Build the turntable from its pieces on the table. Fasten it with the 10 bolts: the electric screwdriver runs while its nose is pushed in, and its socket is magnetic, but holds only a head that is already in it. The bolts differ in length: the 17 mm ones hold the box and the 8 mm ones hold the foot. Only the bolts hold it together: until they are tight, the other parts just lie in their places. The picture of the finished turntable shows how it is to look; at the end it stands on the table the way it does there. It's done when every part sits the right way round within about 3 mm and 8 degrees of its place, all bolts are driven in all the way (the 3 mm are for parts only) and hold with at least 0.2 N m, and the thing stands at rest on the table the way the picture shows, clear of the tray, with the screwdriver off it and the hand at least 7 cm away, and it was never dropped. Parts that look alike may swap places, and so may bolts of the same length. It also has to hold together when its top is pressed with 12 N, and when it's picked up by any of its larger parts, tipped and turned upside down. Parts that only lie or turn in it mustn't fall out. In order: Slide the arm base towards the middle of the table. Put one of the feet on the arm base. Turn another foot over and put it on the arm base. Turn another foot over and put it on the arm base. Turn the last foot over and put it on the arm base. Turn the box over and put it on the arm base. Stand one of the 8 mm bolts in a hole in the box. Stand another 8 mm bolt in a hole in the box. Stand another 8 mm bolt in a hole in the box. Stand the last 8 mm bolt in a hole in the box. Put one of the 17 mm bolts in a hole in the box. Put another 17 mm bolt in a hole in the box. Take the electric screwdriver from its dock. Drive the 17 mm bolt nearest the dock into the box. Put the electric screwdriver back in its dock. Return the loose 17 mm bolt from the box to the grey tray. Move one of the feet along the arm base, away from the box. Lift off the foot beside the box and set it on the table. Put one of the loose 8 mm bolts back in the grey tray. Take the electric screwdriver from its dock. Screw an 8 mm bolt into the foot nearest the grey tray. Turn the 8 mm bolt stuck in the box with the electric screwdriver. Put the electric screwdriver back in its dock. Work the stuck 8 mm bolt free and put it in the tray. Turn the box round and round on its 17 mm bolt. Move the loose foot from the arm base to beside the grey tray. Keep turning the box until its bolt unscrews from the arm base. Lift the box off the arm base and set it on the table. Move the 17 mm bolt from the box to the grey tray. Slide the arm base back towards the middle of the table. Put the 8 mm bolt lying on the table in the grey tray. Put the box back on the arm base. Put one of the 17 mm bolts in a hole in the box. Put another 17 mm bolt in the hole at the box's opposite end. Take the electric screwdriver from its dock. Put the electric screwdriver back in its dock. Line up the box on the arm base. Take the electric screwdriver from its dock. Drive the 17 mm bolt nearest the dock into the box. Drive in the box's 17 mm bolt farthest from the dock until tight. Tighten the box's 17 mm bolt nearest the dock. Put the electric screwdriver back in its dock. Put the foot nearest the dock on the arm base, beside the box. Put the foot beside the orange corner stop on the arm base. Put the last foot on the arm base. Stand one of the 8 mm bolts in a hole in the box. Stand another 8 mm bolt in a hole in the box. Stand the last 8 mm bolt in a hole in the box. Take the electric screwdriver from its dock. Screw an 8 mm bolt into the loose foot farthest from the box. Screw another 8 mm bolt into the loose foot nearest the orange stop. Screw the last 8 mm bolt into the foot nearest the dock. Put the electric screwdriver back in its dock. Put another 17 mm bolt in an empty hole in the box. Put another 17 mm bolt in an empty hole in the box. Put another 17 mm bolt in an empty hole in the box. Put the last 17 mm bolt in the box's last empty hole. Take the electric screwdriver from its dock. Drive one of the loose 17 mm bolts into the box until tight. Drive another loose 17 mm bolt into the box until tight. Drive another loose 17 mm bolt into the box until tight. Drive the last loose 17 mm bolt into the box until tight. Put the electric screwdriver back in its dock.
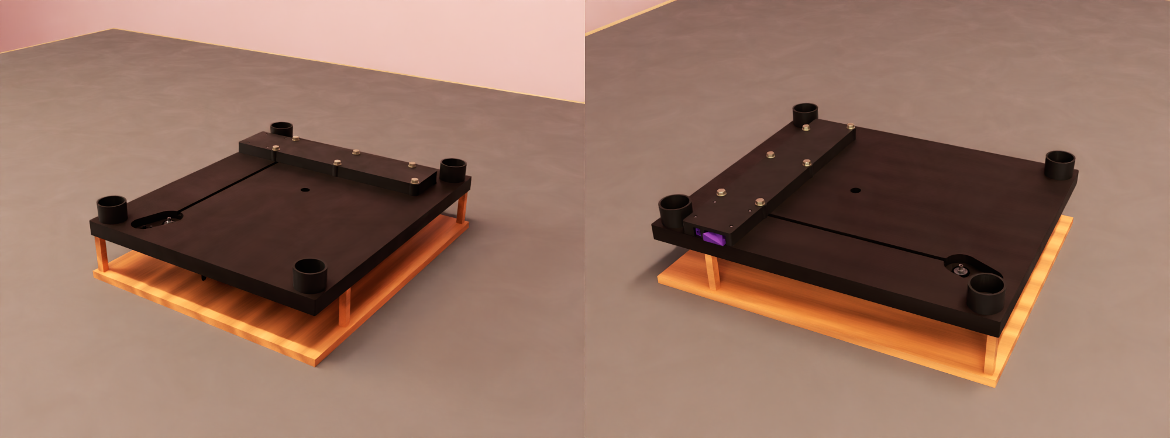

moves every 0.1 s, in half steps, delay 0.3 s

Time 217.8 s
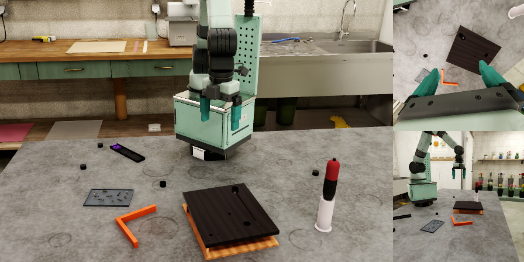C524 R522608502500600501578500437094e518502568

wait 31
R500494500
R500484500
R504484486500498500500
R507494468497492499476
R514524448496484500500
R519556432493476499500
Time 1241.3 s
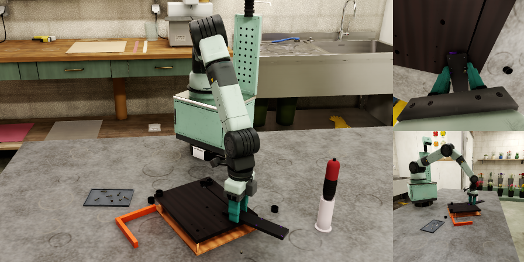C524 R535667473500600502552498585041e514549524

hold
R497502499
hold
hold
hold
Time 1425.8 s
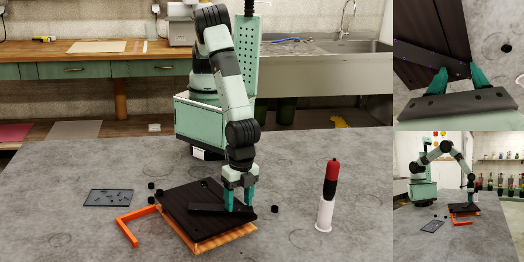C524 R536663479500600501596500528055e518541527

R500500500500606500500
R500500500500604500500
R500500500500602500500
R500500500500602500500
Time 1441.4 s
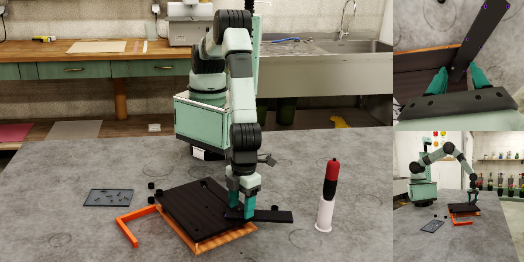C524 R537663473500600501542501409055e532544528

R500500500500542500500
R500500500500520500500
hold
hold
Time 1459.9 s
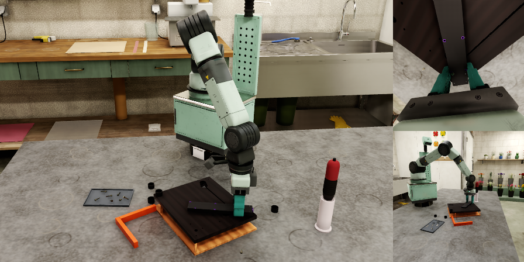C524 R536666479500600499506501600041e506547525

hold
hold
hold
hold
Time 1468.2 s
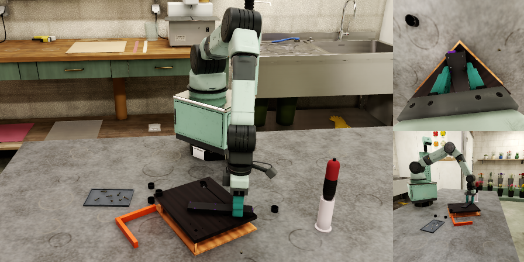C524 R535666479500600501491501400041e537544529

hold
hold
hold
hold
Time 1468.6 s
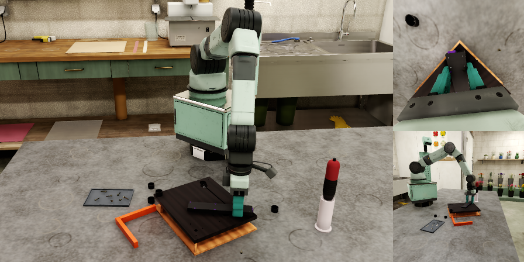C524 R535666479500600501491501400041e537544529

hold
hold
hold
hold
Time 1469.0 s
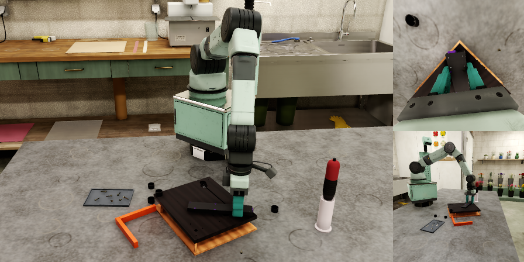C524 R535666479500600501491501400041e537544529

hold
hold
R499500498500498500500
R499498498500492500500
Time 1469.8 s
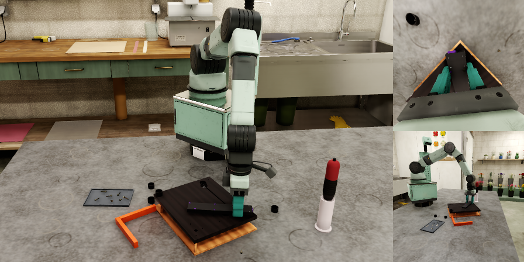C524 R535666479500600501496501400041e536543529

R495500498500452500500
R495500498500448500500
R496500497500450500500
R496500497500450500500
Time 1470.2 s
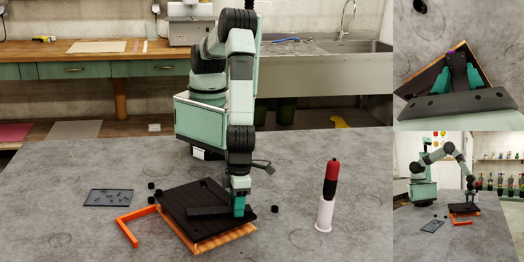C524 R534666478500600501523501403041e533543528

R496500497500450500500
R498500497500450500500
R498500497502448499500
R498500497502448499500
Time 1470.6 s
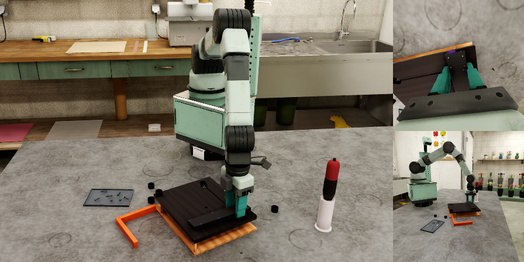C524 R533666478500600501556501417041e529543527

R498500497500450500500
R500500496500450500500
R499500494499450498500
R500500496500450500500
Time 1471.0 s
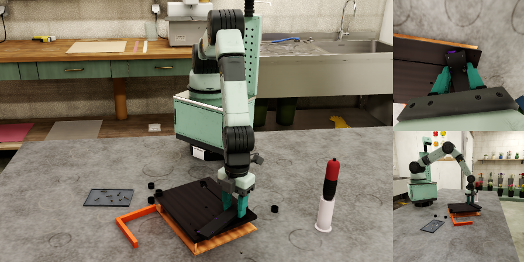C524 R533666477499600501583501444041e525544526

R502500495500450500500
R502500495500450500500
R502500495502450499500
R502500495502450499500
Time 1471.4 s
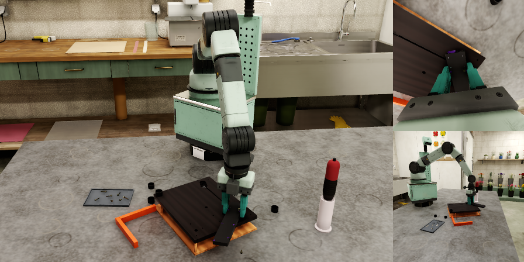C524 R533666476499600501597501477041e521544526

R502500495499450498500
R504500495499450498500
R504500495500450500500
R504498495500450500500
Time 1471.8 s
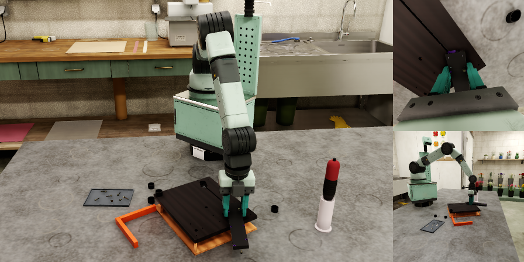C524 R533666474499600501599500513041e517546525

R504498495500452500500
R504498495500450500500e475508496
R505498497502450499500
R505500497501450497500
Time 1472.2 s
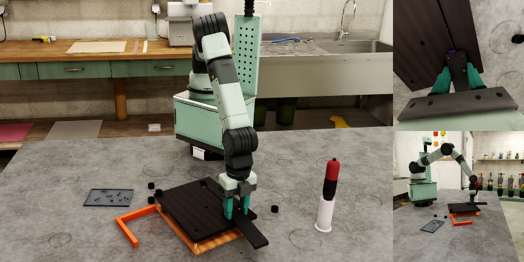C524 R534666473499600501588500547041e515547524

R505500497499450498500
R505500497499448498500
R504500500502450499500
R504500500500450500500
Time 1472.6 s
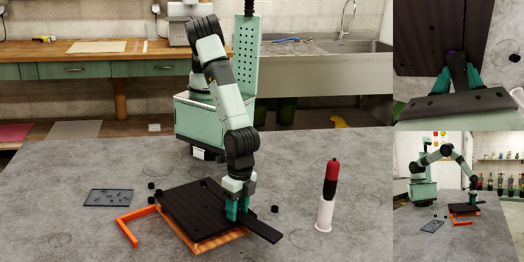C524 R535666473499600500566500576041e510549524

R504500500500448500500
R504500500502450499500
R505500502502450499500
R505500502500450500500
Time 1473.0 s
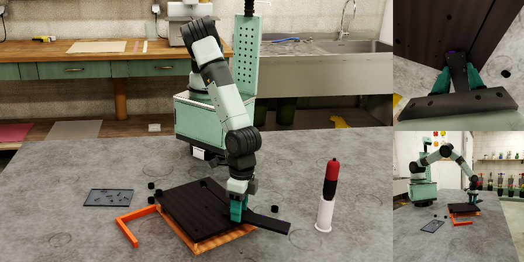C524 R536666472500600500534500594041e507550523

R505500502500450500500
R505500502500450500500
R505500502500450500500
R505500502500448500500
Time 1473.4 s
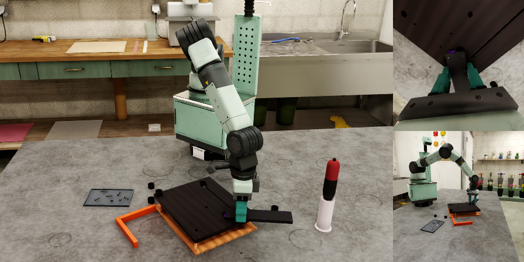C524 R537666473500600500499500600041e505552523

R504500503500450500500
R504500503500450500500
R504500503500450500500
R504500503500448500500
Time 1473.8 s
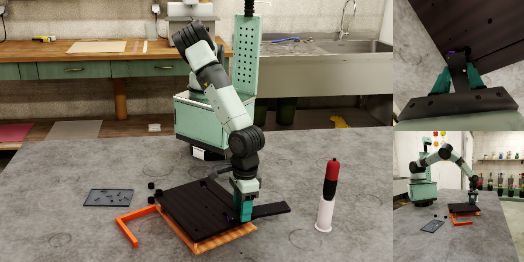C524 R538666473500600500459500591041e502554523

R505500504500450500500
R503500505500450500500
R503500505500450500500
R502500503500450500500
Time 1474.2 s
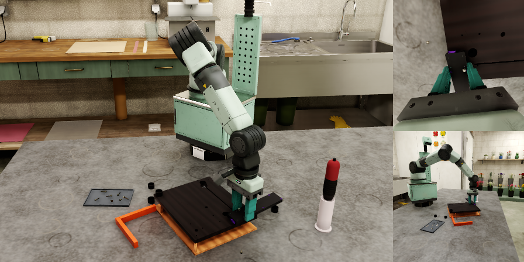C524 R539666474500600501432499573041e500555522

R502500503500450500500
R500500504500448500500
R501498506500450500500
R500498504500450500500
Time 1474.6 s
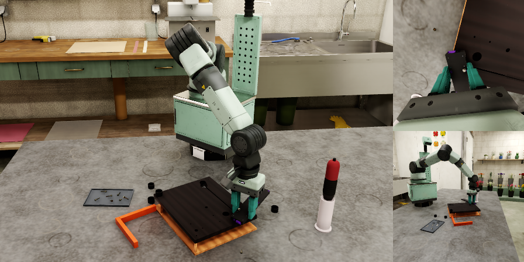C524 R539666475500600501411499545041e498556522

R500498504500450500500
R500498504500450500500
R500498504500452500500
R500498504500458500500
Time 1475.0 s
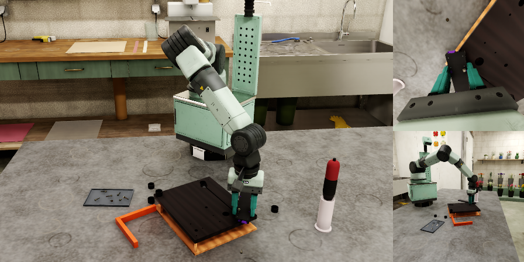C524 R539666476499600501400499505041e495558523

R500498504499466498500e485508502
R501498502499474498500
R499498503500484500500
R500498500500492500500
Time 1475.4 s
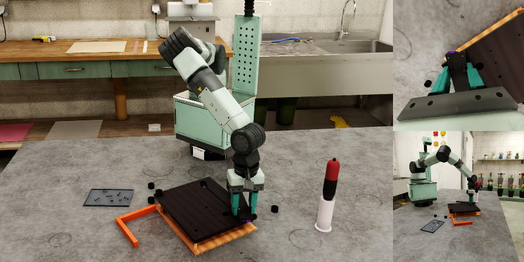C524 R539666477500600500402500480041e493559523

hold
hold
hold
hold
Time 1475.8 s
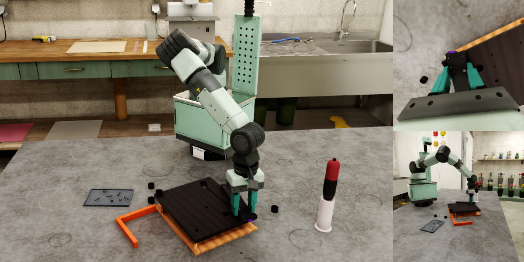C524 R539666477500600500404500472041e492559523

R500498500500500500500
hold
hold
hold
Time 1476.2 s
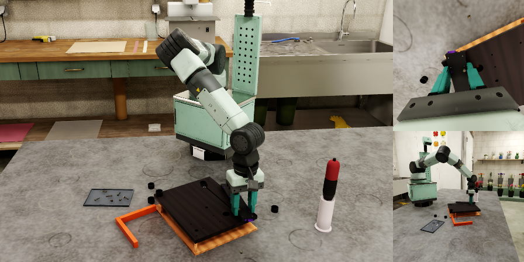C524 R539666477500600501404500472041e492559523

hold
hold
hold
hold
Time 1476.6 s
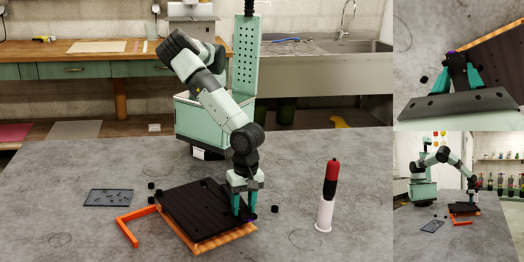C524 R539666477500600501404500472041e492559523

hold
hold
hold
hold
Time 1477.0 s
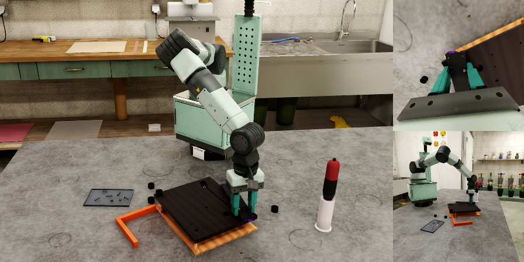C524 R539666477500600501404500472041e492559523

hold
hold
hold
hold
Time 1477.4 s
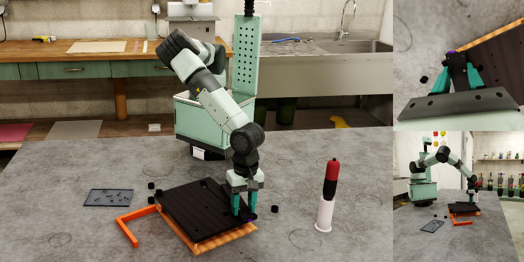C524 R539666477500600501404500472041e492559523

R500498500500500500515
hold
hold
hold
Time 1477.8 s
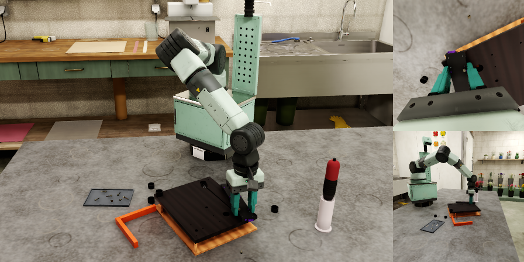C524 R539666477500600501404500472041e492559523

R500500500
R500494500
R500486500
R500480500
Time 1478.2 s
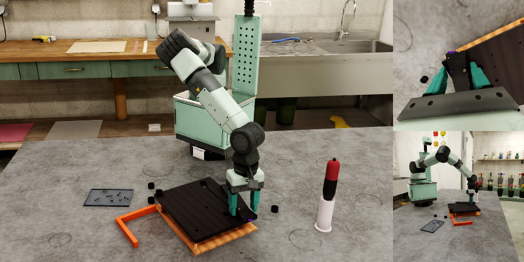C524 R539666477500600501404500472056e492559523

R497482499500502500500
R497488499500514500500
R500496500500530500500
R503500501500554500500
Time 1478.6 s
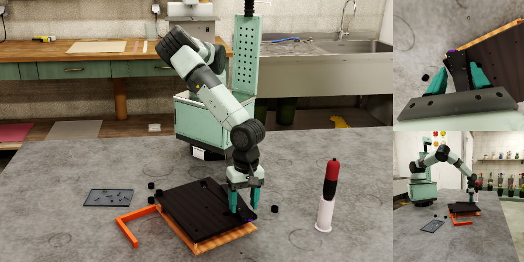C524 R539663477500600500404500472056e491557524

R500502500500576500500
R500500500500594500500
R500500500500602500500
R500500500500604500500
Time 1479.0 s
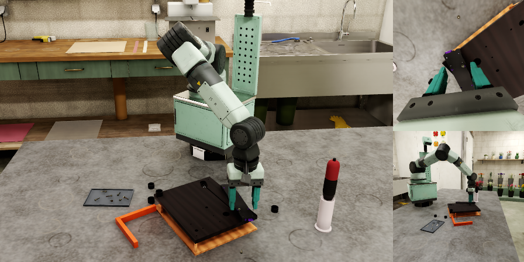C524 R539662477500600500400500507056e494554524

R500500500500608500500e524484502
R500500500500606500500
R500500500500606500500
R500498500500608500500
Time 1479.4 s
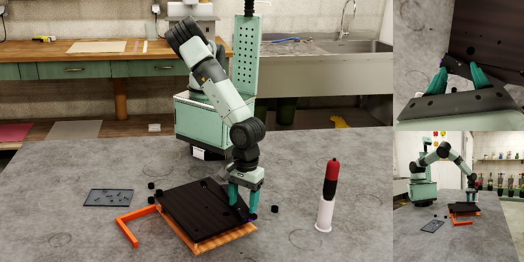C524 R539662477500600500432500573056e499550524

R500500500502608499500
R500500500500606500500
R500500500500606500500
R500500500500606500500
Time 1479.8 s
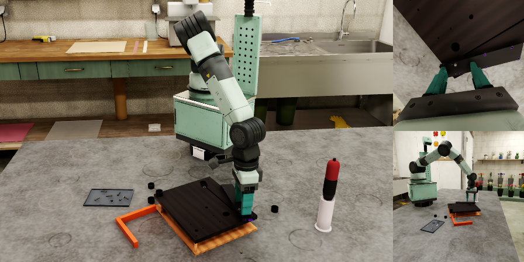C524 R539662477500600501503499600056e506546525

R500500500500606500500
R500500500500606500500
R500498500500606500500
R500500500500606500500
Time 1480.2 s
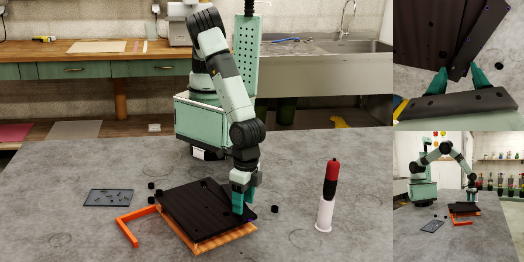C524 R539663477500600501571500570056e514543526

R500500500500608500500
R500500500500606500500
R500498500500608500500
R500500500500608500500
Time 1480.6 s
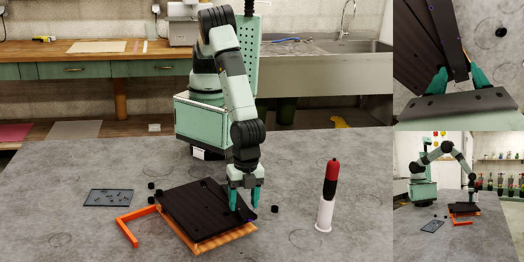C524 R539662477500600501600500502056e522542527

R500500500500608500500
R500500500500606500500
R500500500500606500500
R500500500500606500500
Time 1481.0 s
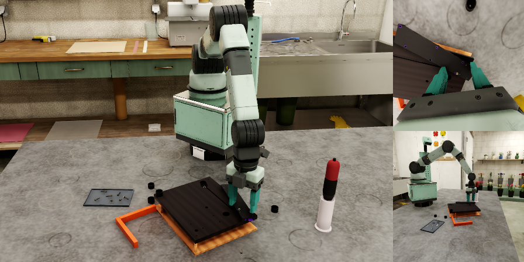C524 R539662477500600501566501425056e530541529

R500500500500606500500
R500500500500608500500
R500500500500606500500
R500500500500608500500
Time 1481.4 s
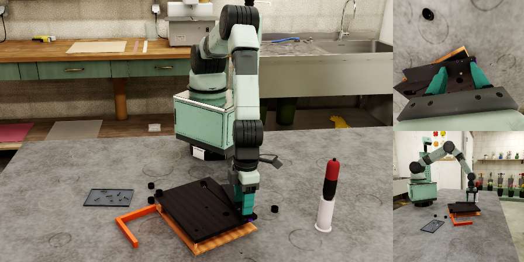C524 R539662477500600501504501400056e537541530

R500500500500604500500
R500500500500598500500
R500500500500590500500
R501500502500572500500
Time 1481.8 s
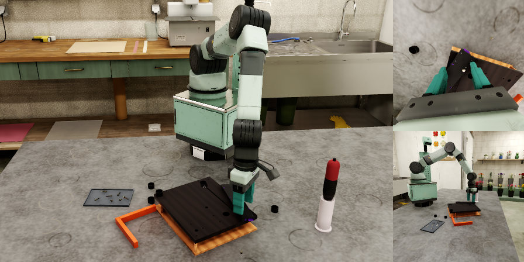C524 R539662477500600501434501425056e545543532

R501500502500552500500
R500500500500528500500
hold
hold
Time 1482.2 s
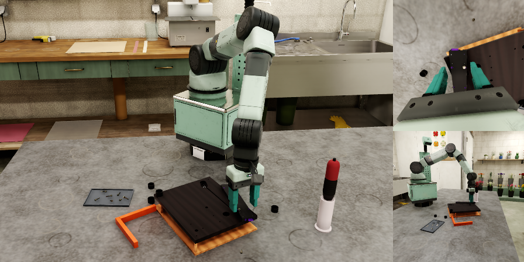C524 R539662477501600501405501468056e550545533

hold
hold
hold
hold
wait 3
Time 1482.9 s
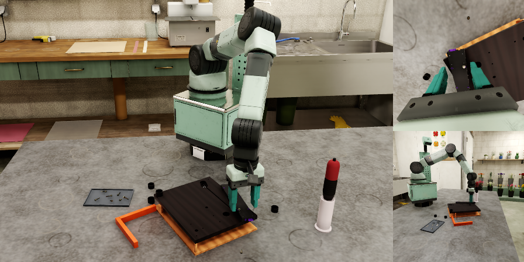C524 R539662477501600501404501472056e551545533

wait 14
R500502500500500500497
R499508498501502502500
R499516498501504502507
R500518500
R500516500
R500512500
R500508500
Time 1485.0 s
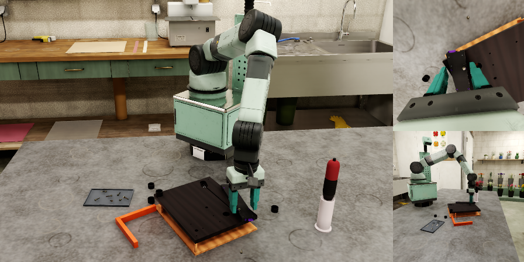C524 R539665477500600501404500474053e551547532

hold
hold
R500500500500500500460
R500500500500500500460
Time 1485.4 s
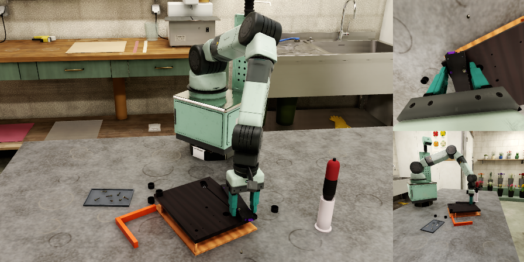C524 R539667477500600501404500474053e551549532

R500500500500500500460
R500500500500500500460
R500500500500500500490
R500500500500500500490
R500500500500500500490
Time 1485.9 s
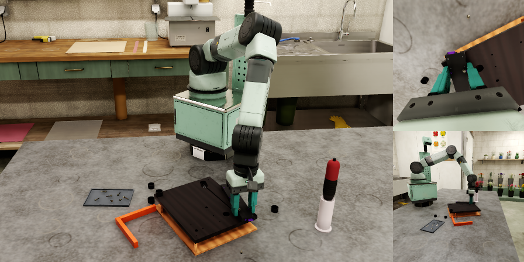C524 R539667477500600501404500474041e551549532

hold
hold
hold
hold
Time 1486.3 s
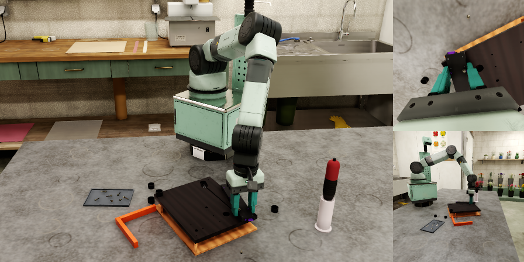C524 R539667477500600501403500474041e551549532

hold
hold
hold
hold
